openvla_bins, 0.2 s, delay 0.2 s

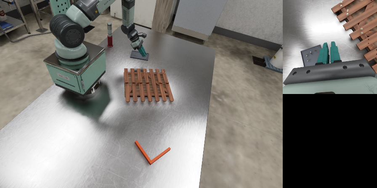R 20 -302 1178, 50 69 53, -28 70 -66, 10. Camera 773, 12 -65 -75

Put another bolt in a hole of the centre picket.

123 121 133 132 102 120 26
